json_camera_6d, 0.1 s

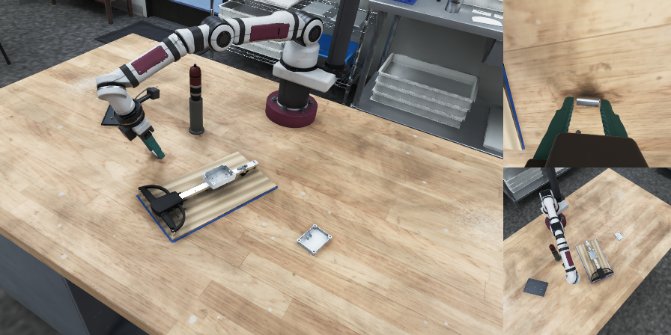R -265 -47 1038, 19 54 82, -71 -50 50, 36. Camera 1448, 8 -75 -66
{"arm": {"position": [-0.265, -0.047, 1.038], "rotation": [-0.679, 0.678, -0.282, -0.708, -0.503, 0.495], "gripper": 0.036}}

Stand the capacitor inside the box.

{"arm": {"position": [-0.265, -0.047, 1.038], "rotation": [-0.680, 0.677, -0.283, -0.708, -0.503, 0.495], "gripper": 0.028}}
